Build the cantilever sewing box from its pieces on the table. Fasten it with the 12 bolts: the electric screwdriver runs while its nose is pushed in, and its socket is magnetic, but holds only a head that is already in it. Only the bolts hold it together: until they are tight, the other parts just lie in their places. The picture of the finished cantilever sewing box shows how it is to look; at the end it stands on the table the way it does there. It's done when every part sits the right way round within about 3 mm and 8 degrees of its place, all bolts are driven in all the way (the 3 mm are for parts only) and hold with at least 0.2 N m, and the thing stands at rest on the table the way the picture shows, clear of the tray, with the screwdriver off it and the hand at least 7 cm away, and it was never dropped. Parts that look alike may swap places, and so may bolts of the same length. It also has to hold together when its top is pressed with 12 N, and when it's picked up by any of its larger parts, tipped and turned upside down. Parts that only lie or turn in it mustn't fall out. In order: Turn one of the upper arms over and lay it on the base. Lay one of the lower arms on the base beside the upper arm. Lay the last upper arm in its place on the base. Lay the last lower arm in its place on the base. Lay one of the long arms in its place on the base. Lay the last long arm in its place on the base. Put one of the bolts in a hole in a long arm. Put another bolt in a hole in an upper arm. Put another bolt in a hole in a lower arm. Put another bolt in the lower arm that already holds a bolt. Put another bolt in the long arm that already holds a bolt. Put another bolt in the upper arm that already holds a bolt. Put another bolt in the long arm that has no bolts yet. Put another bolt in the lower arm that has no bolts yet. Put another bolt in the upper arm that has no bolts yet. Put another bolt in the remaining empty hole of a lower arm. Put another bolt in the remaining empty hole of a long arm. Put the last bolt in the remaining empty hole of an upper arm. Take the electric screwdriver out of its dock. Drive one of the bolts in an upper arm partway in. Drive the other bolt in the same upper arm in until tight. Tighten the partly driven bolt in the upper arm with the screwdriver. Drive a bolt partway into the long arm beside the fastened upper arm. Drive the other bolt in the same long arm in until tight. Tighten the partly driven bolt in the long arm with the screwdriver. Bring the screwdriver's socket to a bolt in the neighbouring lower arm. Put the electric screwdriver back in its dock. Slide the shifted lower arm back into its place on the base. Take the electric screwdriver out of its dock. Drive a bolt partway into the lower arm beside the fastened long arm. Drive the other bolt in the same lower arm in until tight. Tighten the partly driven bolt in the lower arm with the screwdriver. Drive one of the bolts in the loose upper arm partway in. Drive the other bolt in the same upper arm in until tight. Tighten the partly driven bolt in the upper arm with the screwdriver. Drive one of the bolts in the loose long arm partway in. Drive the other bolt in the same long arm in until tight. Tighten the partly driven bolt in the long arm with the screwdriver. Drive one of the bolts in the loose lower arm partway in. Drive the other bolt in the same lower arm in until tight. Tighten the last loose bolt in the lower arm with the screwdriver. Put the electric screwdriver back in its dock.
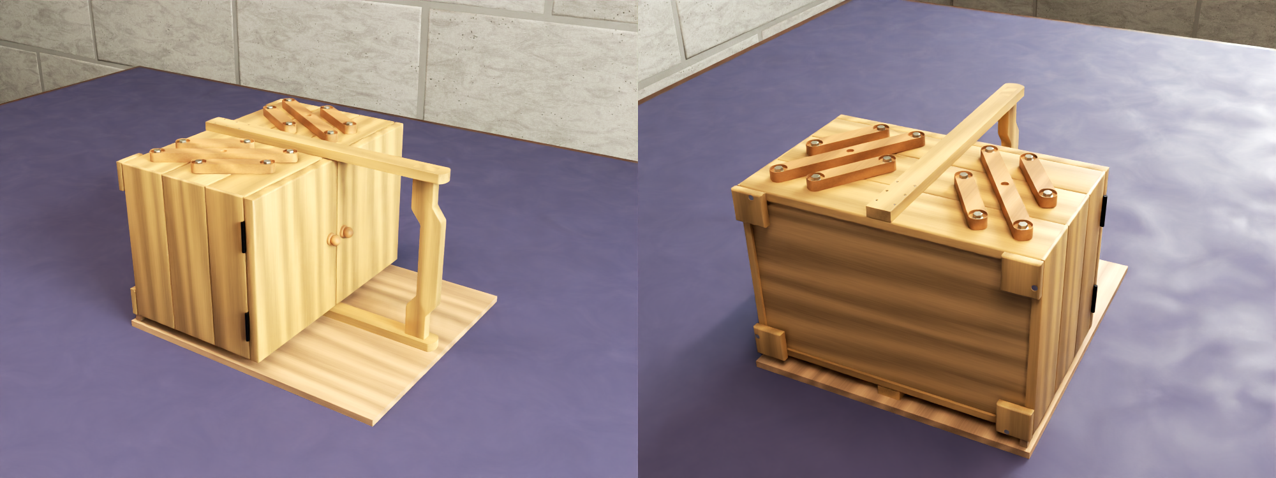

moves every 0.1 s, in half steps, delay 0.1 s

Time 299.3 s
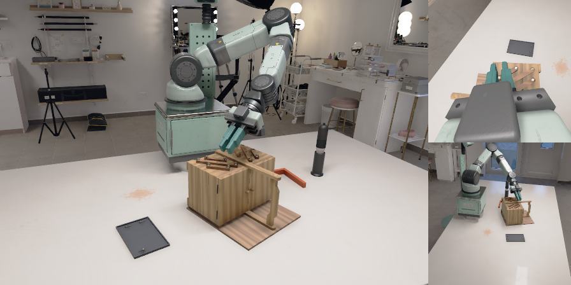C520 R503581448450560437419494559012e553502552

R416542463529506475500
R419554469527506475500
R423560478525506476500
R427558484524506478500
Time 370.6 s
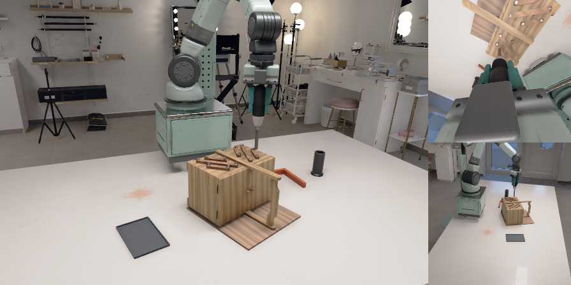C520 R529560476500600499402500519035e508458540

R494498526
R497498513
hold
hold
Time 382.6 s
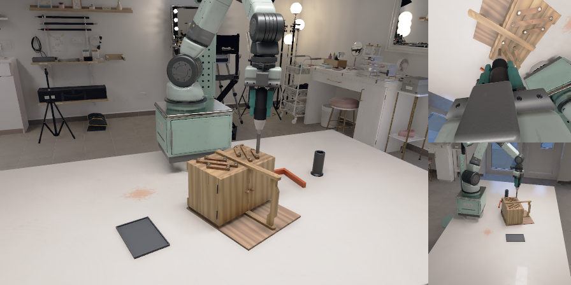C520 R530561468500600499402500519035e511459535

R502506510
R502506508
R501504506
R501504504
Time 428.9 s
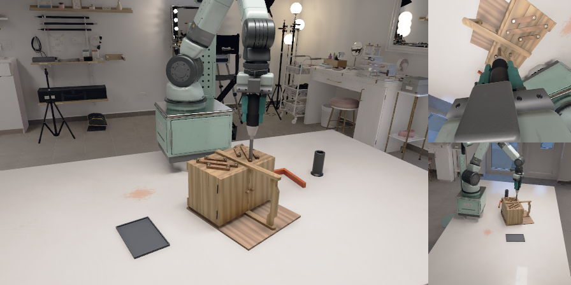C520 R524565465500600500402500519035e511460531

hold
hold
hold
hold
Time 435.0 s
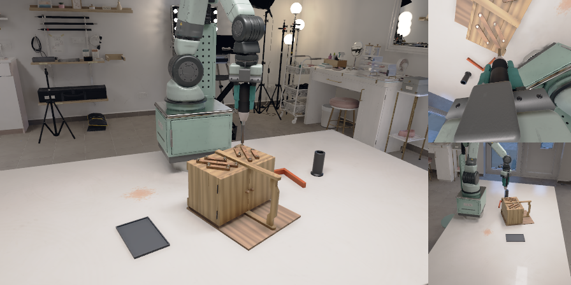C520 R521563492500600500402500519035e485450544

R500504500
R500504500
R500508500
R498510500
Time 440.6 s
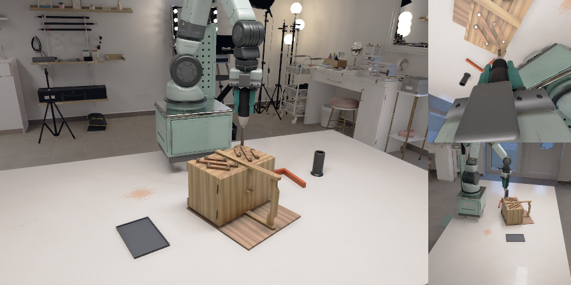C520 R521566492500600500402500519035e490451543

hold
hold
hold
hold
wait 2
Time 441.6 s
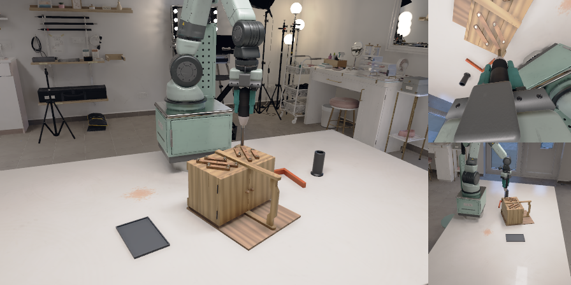C520 R521566492500600500402500519035e489451543

R501468494
R505472474
R511486450
R514498425
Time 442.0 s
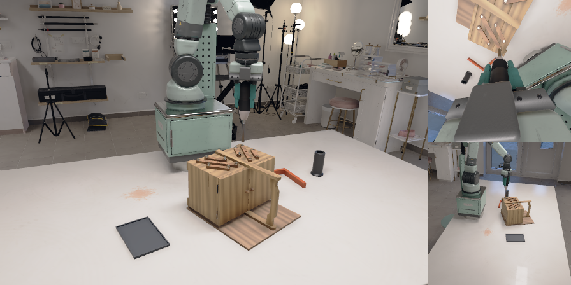C520 R521561490500600499402501519035e485450543

R514500407
R511500401
R506500406
R501498430
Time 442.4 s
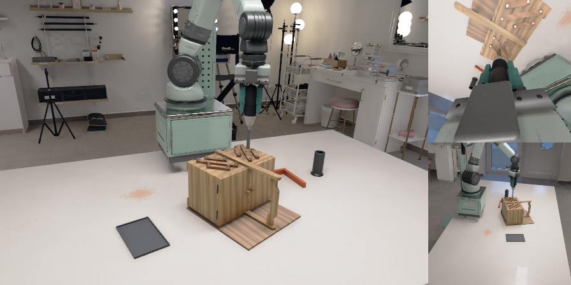C520 R524560472500600500402500519035e504456537

R500498463
R501498485
R499498494
hold
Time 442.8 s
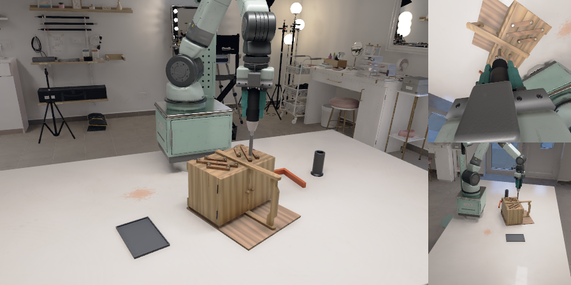C520 R524561462500600500402500519035e509460530

hold
hold
hold
hold
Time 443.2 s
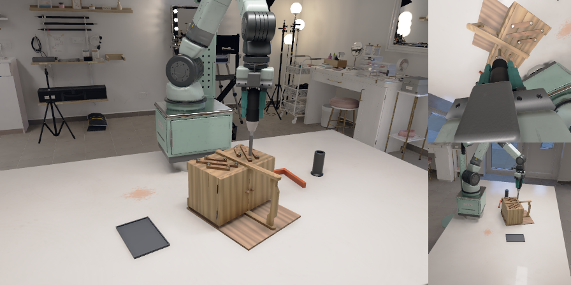C520 R524560462500600499402500519035e509460530

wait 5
R500498502
R501502506
R502504508
R502504510
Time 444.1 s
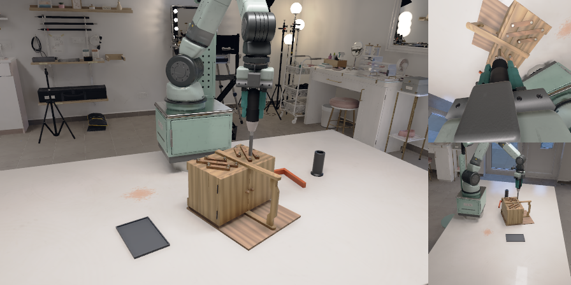C520 R524561463500600499402500519035e509460531

R502504510
R502506510
R502506508
R501504506
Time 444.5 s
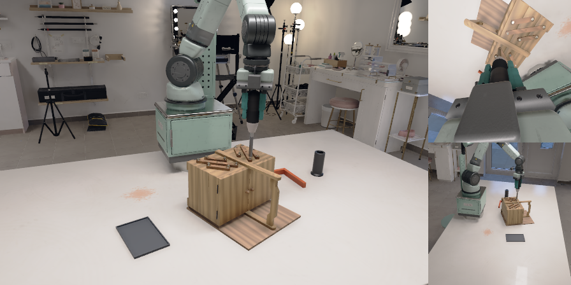C520 R524562465500600500402500519035e509459531

R500504502
hold
R500502500
R502504502
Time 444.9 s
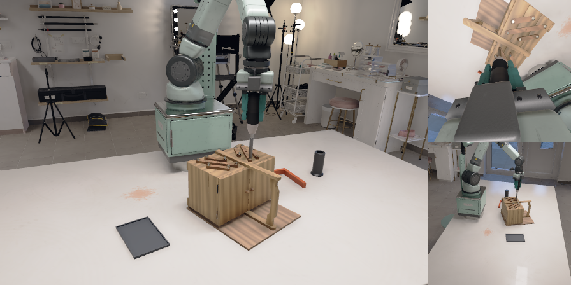C520 R524563465500600499402500519035e509460531

R500506500
R500506500
R500510500
R500512500
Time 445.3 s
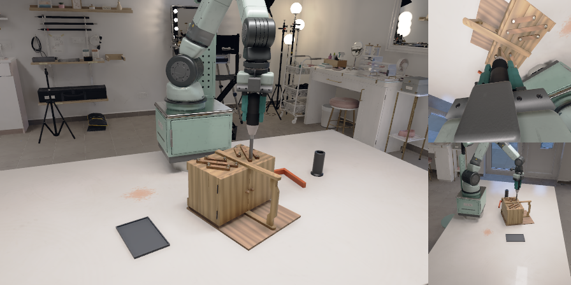C520 R524564465500600500402500519035e510460531

hold
hold
hold
R500506500
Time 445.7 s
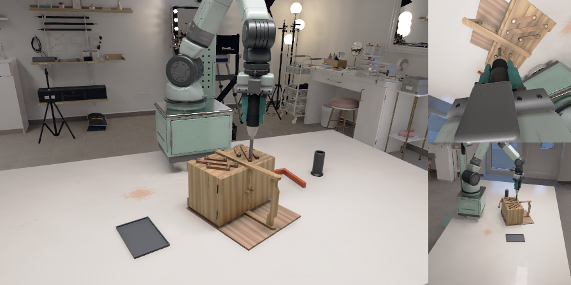C520 R525565465500600500402500519035e510460531

hold
hold
hold
hold
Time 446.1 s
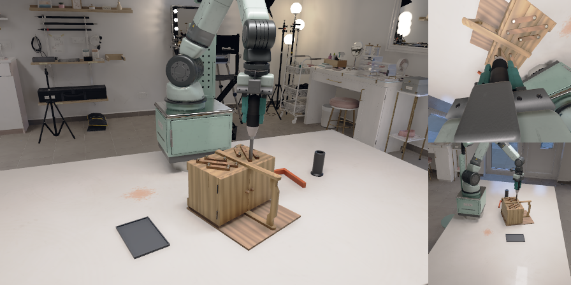C520 R525565465500600500402500519035e510460531

hold
hold
hold
R500506500
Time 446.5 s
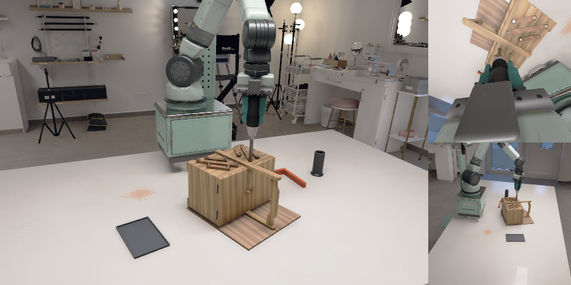C520 R525565465500600500402500519035e510460531

hold
hold
hold
hold
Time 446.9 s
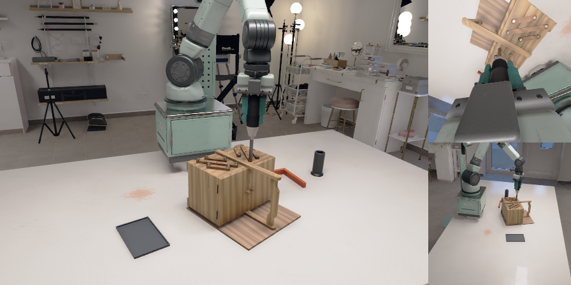C520 R525565465500600500402500519035e511460531

hold
R500506500
hold
hold
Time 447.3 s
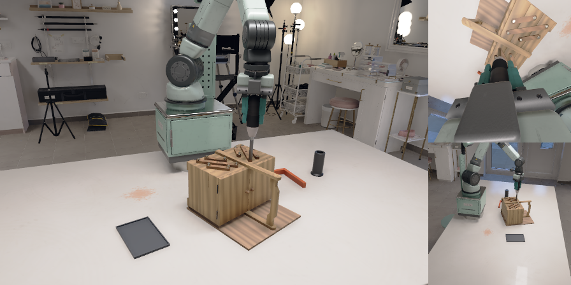C520 R525566465500600500402500519035e511460531

hold
hold
hold
hold
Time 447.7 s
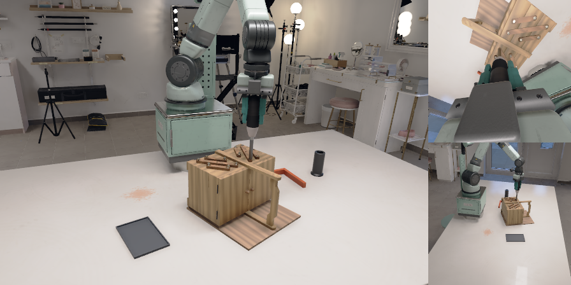C520 R525566465500600500402500518035e511460531

R500506500
hold
hold
hold
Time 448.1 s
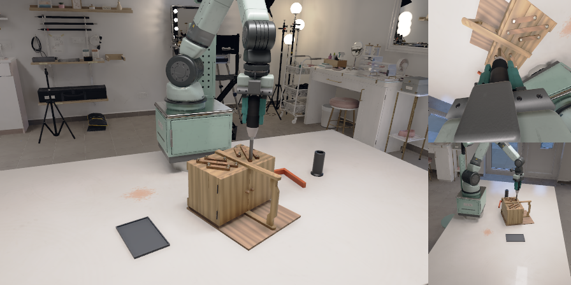C520 R525566465500600500402500519035e511460530

R500506500
hold
hold
hold
hold
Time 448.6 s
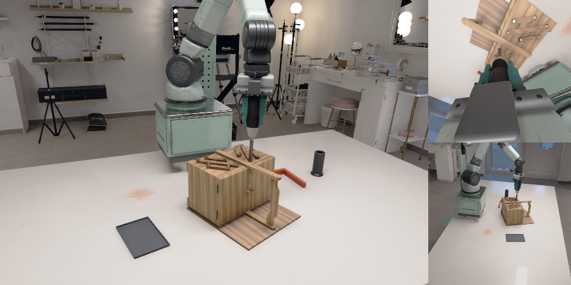C520 R525566465500600500402500519035e511460530

hold
hold
hold
hold
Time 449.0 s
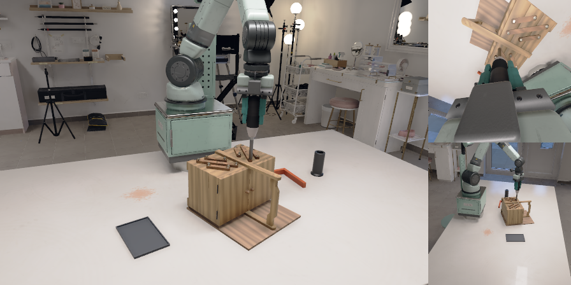C520 R525566465500600500402500519035e511460530

hold
hold
hold
hold
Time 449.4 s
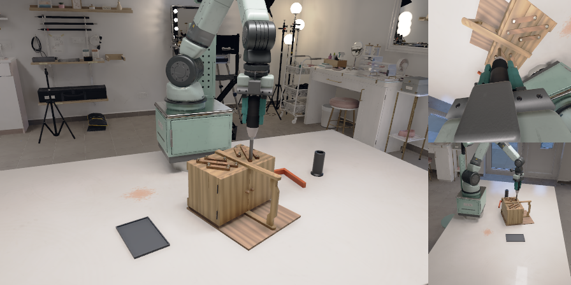C520 R525566465500600500402500519035e511460530

hold
hold
hold
hold
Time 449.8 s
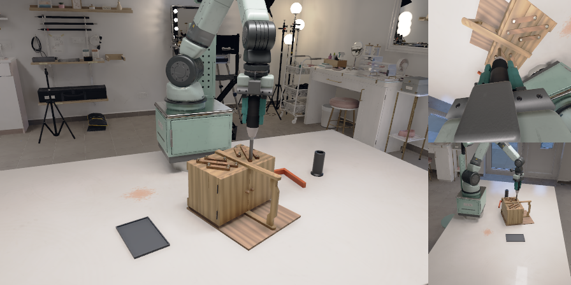C520 R525566465500600500402500519035e511460530

hold
hold
hold
hold
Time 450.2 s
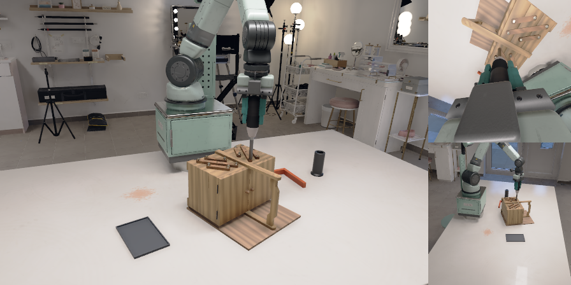C520 R525566465500600500402500519035e511460530

hold
hold
hold
hold
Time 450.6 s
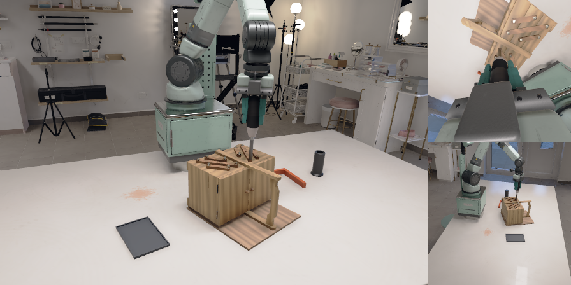C520 R525566465500600500402500519035e511460530

hold
hold
hold
hold
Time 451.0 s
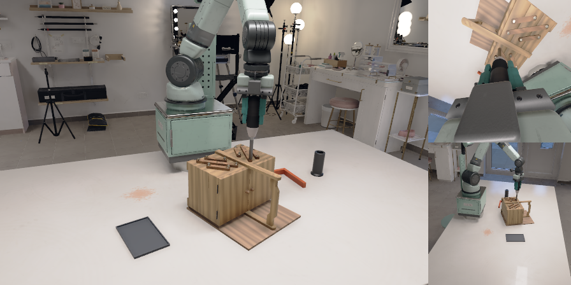C520 R525566465500600500402500519035e511460530

hold
hold
hold
hold
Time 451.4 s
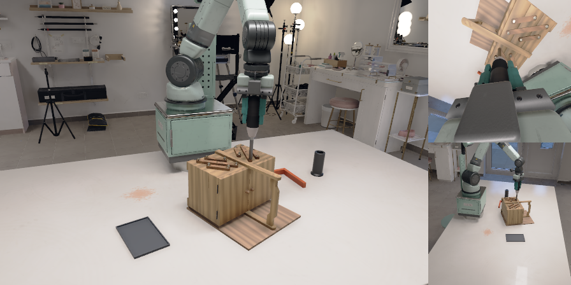C520 R525566465500600500402500519035e511460530

hold
hold
hold
hold
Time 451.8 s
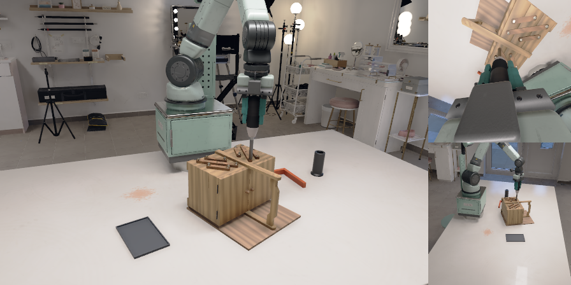C520 R525566465500600500402500519035e511460530

hold
hold
hold
hold
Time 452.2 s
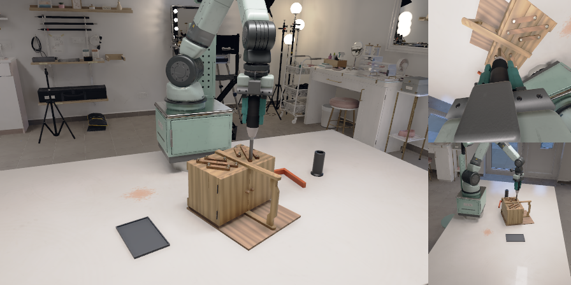C520 R525566465500600500402500519035e511460530

hold
hold
hold
hold
R500500500
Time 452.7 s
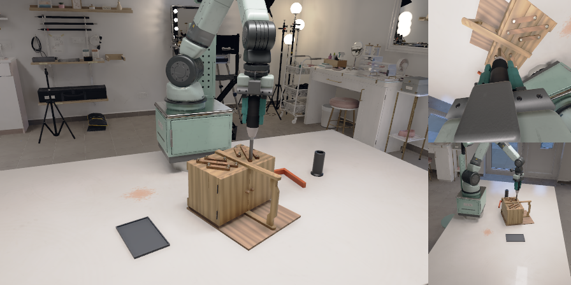C520 R525566465500600500402500519035e511460530

R500492500
R496482501e494496510
R495470503
R482470512
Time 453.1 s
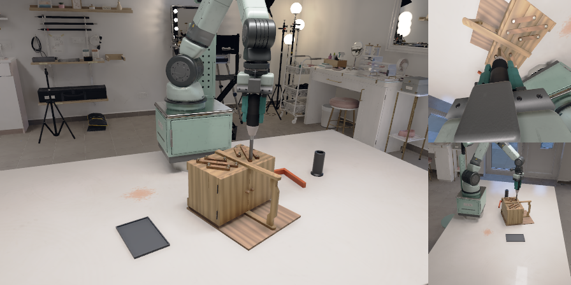C520 R524564465500600499402500519035e510460531

R464482522
R459494526
R471498519
R484498512
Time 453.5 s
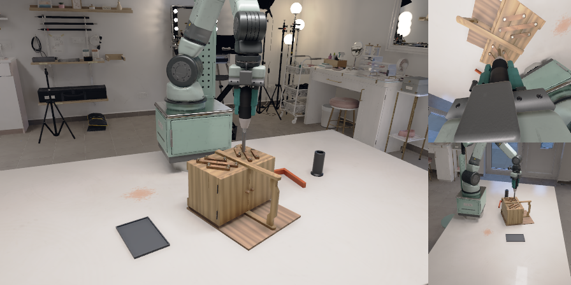C520 R518560469500600499402501519035e503456535

R493498506
hold
hold
hold
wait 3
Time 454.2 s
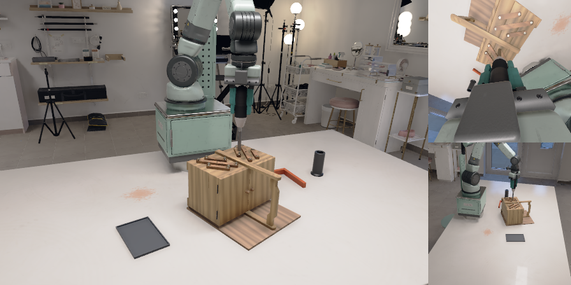C520 R516560471500600500402500519035e500455536

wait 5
R500500502
R499500506
R500500510
R502502510
R502504508
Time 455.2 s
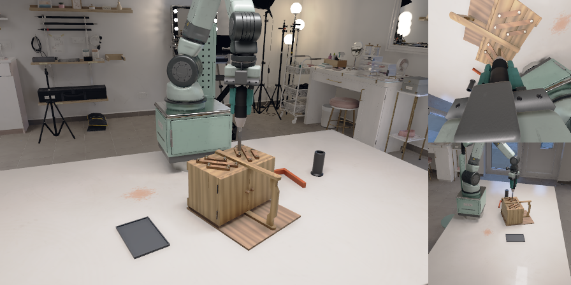C520 R516561472500600499402500519035e500455536

R500506508
R499506506
R501504504
R500504502
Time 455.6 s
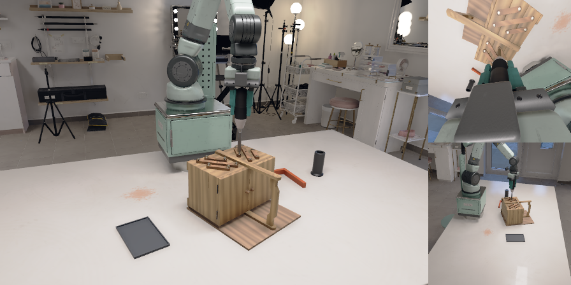C520 R517562473500600500402500519035e500455537

R500504500
R500504500
R500508500
R498512500
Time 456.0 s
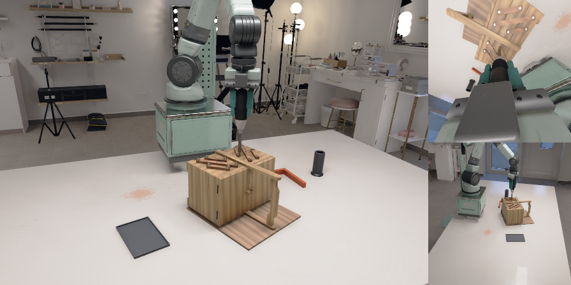C520 R517563474501600500402501519035e500455536

R498512500
hold
hold
R498508500
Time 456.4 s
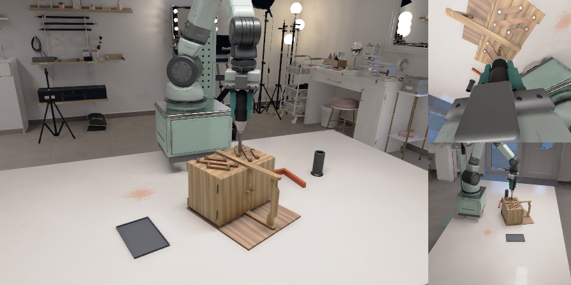C520 R517564473501600500402501519035e501455536

hold
hold
R498510500
hold
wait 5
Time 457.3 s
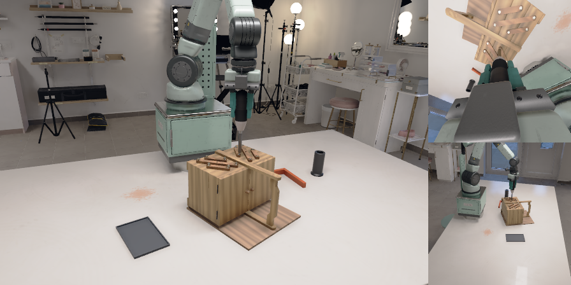C520 R517564473501600500402501519035e501455536

R498498500500500500500
R498500500
R498504500
hold
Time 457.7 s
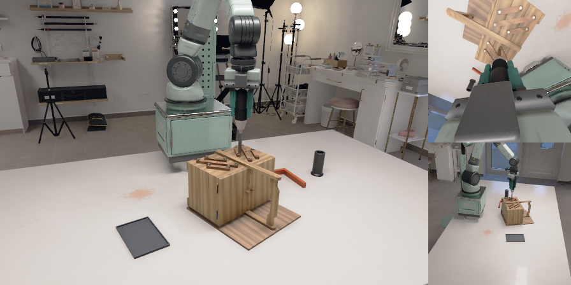C520 R517563473501600500402501519035e500455536

hold
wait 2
R496502501498500502500
R496496501
R495490497
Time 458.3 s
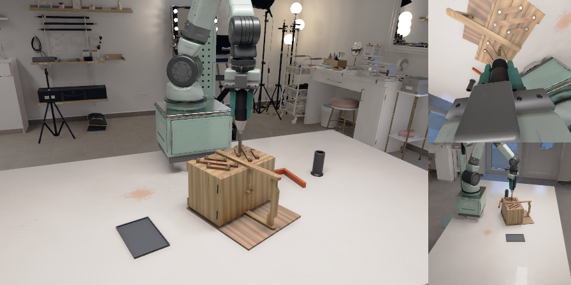C520 R517563473501600500402501519035e500455536

R497488495
R498488490
R498492484
R498496484
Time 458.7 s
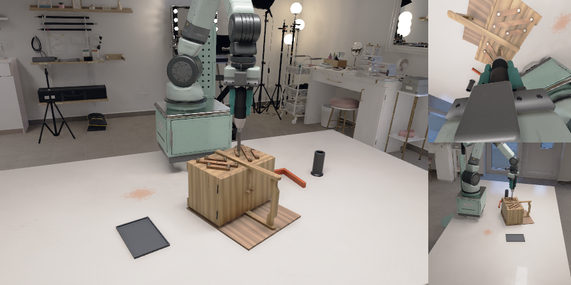C520 R516561472500600499402500519035e499455536

R498498492
hold
hold
hold
hold
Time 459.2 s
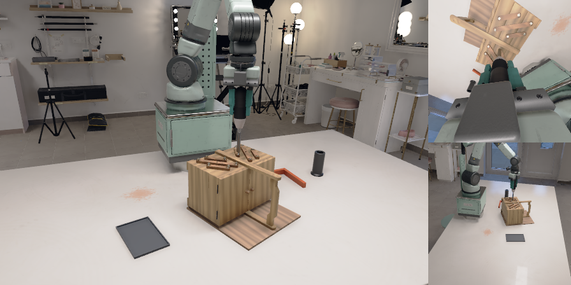C520 R516561470500600499402500519035e500455535

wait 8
R500498502
R500498508
R500500510
R500504508
R500506508
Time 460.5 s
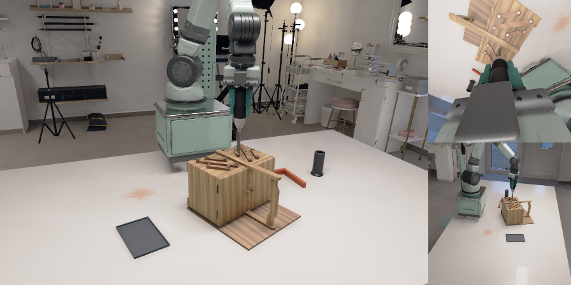C520 R516562472500600499402500519035e499455536

R502506508
R501504506
R500504502
R500508500
